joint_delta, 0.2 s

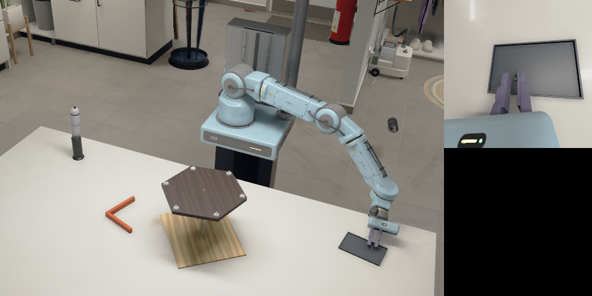R joints -78 87 -12 46 -75 60 -77, 410 641 21, 82 -1 -57, -1 -100 0, 12. Torso joints 589. Base. Camera 1850 564 1266, -79 -27 -56, -36 93 6

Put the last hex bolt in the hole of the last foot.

R500502500497500501498500
